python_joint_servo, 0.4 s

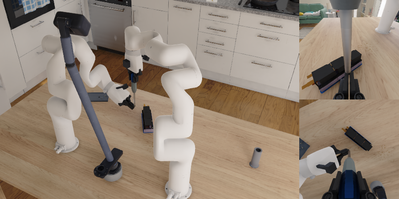R joints 28 14 27 87 -6 80 75, 400 93 316, 0 1 -100, -35 -94 -1, 29. L joints 0 8 3 144 75 68 -150, 400 120 114, -8 -90 -44, -100 8 0, 2. Camera -847 -647 1240, 71 37 -60, 46 -89 0
right.servo_j([0.490, 0.238, 0.469, 1.521, -0.103, 1.401, 1.316])
right.gripper.move(0.029)
left.servo_j([0.001, 0.145, 0.046, 2.521, 1.313, 1.184, -2.624])
left.gripper.move(0.002)

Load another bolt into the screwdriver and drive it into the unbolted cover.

right.servo_j([0.469, 0.247, 0.498, 1.513, -0.114, 1.410, 1.013])
right.gripper.move(0.000)
left.servo_j([0.000, 0.144, 0.045, 2.520, 1.312, 1.187, -2.623])
left.gripper.move(0.000)
